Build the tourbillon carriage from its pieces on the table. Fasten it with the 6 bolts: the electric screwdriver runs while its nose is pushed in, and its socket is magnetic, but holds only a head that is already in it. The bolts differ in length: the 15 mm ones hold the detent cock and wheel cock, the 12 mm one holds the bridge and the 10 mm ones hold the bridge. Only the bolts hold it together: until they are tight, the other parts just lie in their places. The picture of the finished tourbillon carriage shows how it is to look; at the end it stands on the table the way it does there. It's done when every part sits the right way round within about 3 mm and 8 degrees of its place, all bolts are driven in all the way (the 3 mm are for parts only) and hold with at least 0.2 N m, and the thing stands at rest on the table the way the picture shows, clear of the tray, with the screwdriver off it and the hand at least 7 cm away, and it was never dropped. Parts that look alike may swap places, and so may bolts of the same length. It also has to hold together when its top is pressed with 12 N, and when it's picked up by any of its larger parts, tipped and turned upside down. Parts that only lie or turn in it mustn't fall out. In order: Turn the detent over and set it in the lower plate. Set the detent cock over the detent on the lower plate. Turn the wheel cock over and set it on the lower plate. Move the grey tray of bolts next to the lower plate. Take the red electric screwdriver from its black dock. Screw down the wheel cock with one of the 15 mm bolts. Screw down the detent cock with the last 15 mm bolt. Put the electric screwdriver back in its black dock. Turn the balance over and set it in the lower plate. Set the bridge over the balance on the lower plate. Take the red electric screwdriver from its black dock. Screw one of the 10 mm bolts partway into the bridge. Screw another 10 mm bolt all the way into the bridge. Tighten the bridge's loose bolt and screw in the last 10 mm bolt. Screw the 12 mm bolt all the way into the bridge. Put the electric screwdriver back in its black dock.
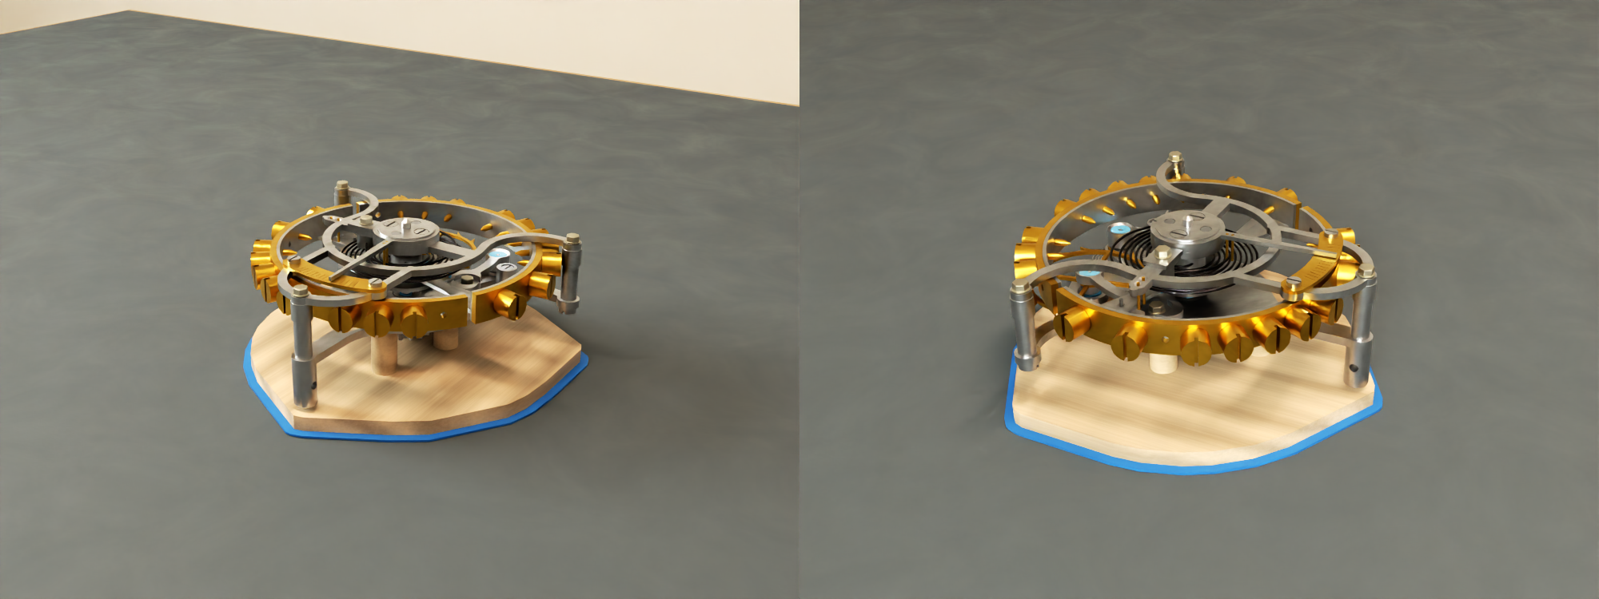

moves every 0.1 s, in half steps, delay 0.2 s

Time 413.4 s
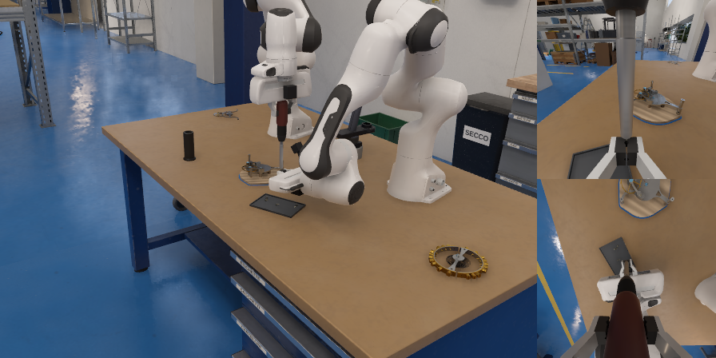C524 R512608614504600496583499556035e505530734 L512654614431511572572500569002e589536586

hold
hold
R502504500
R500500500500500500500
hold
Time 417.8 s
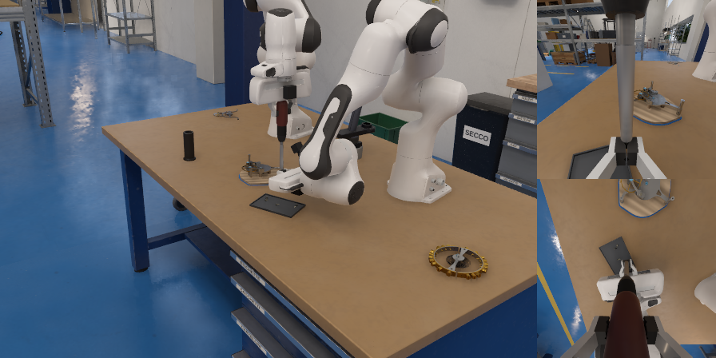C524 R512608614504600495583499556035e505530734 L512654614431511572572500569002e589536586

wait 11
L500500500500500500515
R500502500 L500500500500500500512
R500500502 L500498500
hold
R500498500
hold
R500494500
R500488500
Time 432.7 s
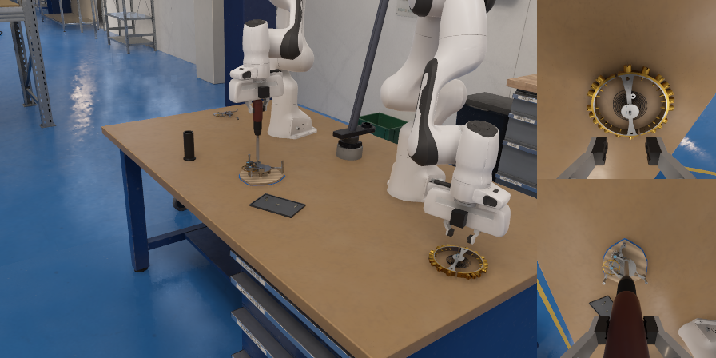C524 R493622668504600495583500556035e522514770 L624660527500600499576500435040e619521598

R500510500
R500516498
R500518498
R500516500
hold
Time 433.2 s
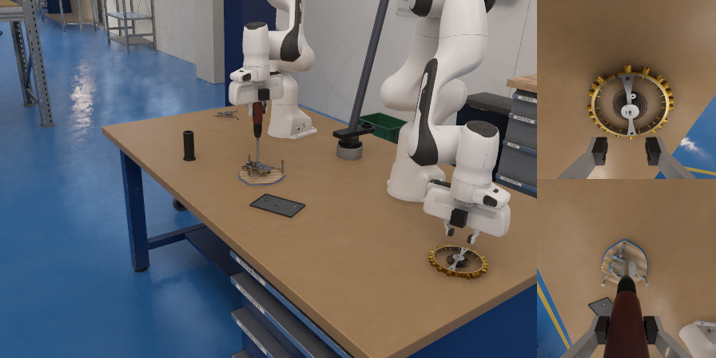C524 R493624668503600496583499556035e520514769 L624660527500600499576500435040e619521598

R500512502
hold
hold
hold
hold
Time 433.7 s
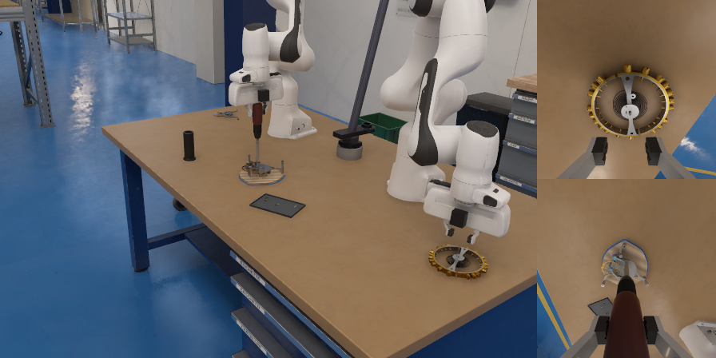C524 R493624668504600496583499556035e520514769 L624660527500600499576500435040e619521598

hold
hold
hold
hold
hold
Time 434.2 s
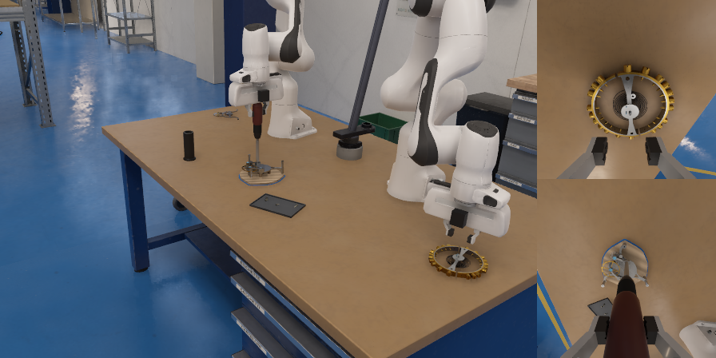C524 R493625668504600496583499556035e520514768 L624660527500600499576500435040e619521598

hold
hold
hold
R500510500
hold
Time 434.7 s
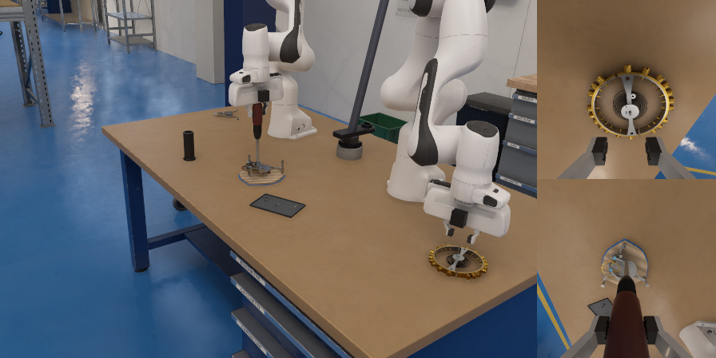C524 R493625668504600496583499556035e520514768 L624660527500600499576500435040e619521598

hold
R502510502
hold
hold
hold
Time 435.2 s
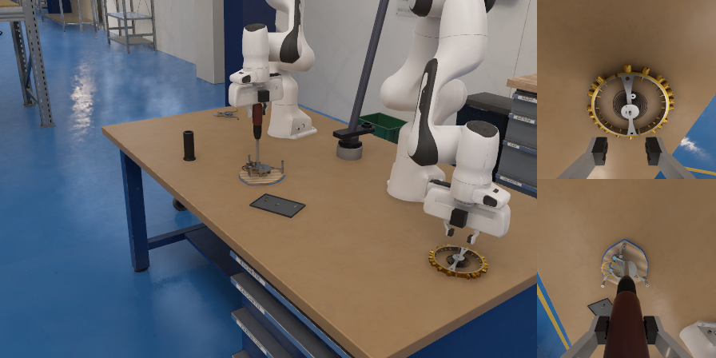C524 R493625668503600496583499556035e520514768 L624660527500600499576500435040e619521598

R500510500
hold
hold
R500510502
hold
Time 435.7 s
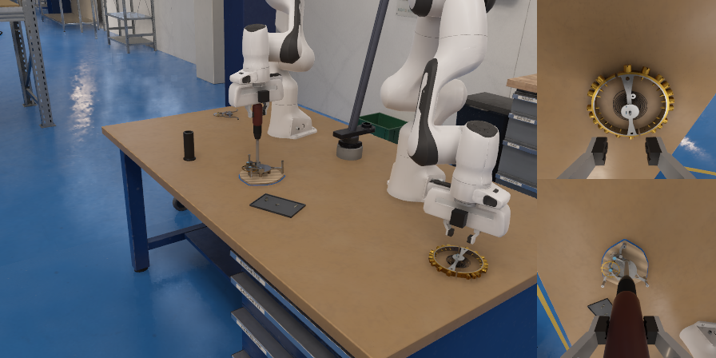C524 R493625668504600496583499556035e520514768 L624660527500600499576500435040e619521598

hold
hold
hold
hold
hold
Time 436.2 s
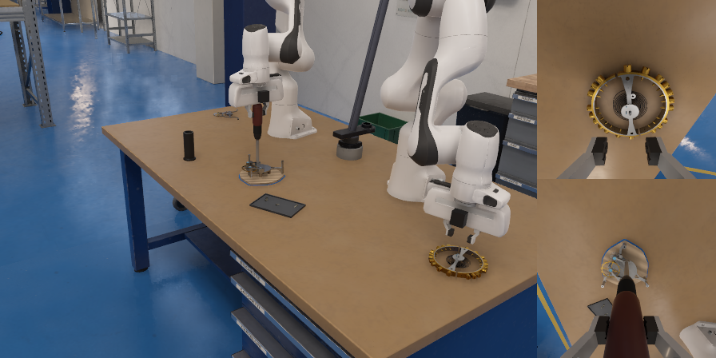C524 R493625668504600496583499556035e520514768 L624660527500600499576500435040e619521598

R500510500
hold
hold
hold
hold
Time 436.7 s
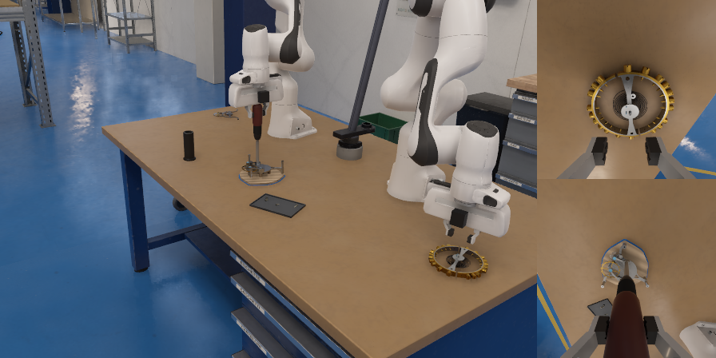C524 R493625668504600496583499556035e520514768 L624660527500600499576500435040e619521598

hold
hold
hold
R502510502
hold
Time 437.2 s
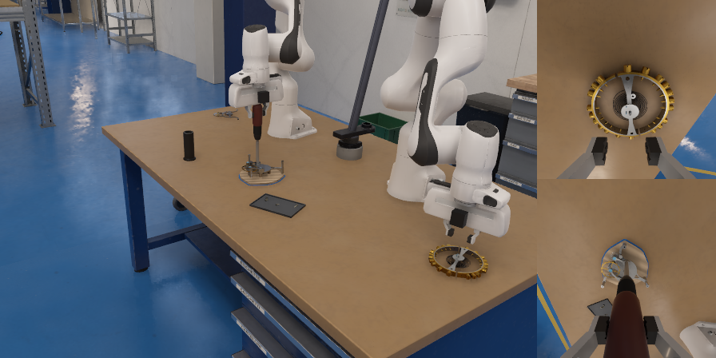C524 R493625668504600496583499556035e520514768 L624660527500600499576500435040e619521598

hold
R500508500
hold
hold
R500510502
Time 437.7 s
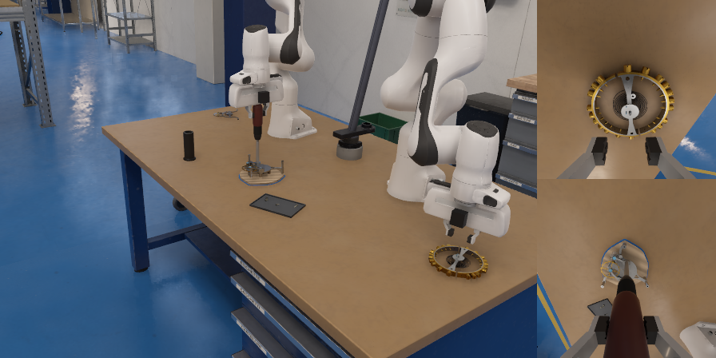C524 R493626668504600496583499556035e520514768 L624660527500600499576500435040e619521598

hold
hold
hold
hold
hold
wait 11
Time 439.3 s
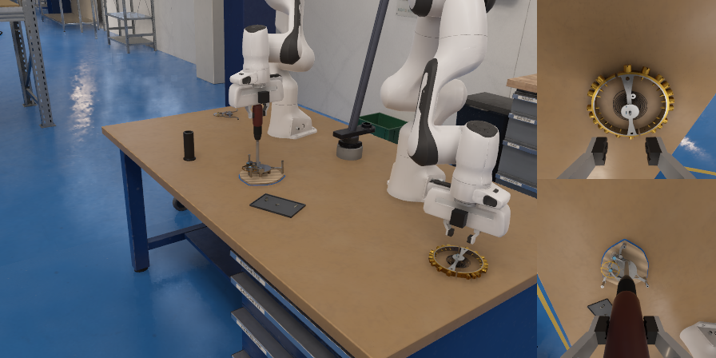C524 R493626668504600496583499556035e520514768 L624660527500600499576500435040e619521598

hold
hold
hold
hold
hold
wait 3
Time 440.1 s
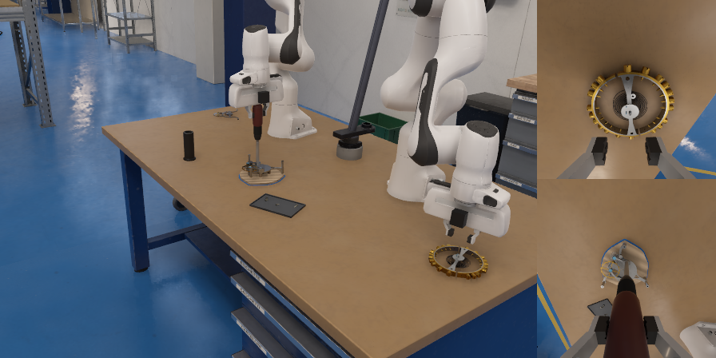C524 R493626668504600496583499556035e520514768 L624660527500600499576500435040e619521598

hold
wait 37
R500504500
R500492502
R500480500
R500470500
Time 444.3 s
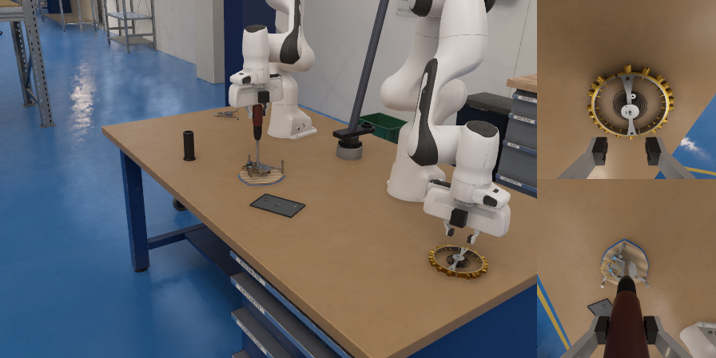C524 R493625668504600496583499556035e520514768 L624660527500600499576500435040e619521598

R489450504e510496529
R470432512
R444436525
R418452537
R403468548
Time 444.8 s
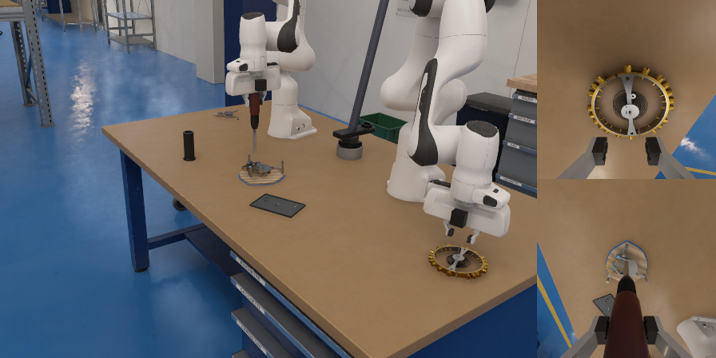C524 R488613671503600495583500556035e523513776 L624660527500600499576500435040e619521598

R402470550
R404470550
R402472550
R398472551
R398472553
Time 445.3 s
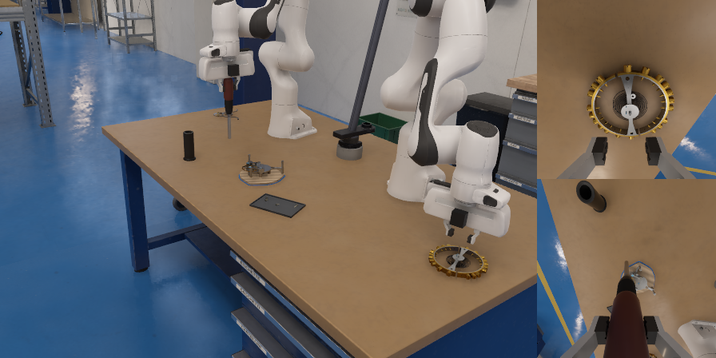C524 R462605683504600495583499556035e522513780 L624660527500600499576500435040e619521598

R398474553
R402474550
R407480547
R413490544
R435506533
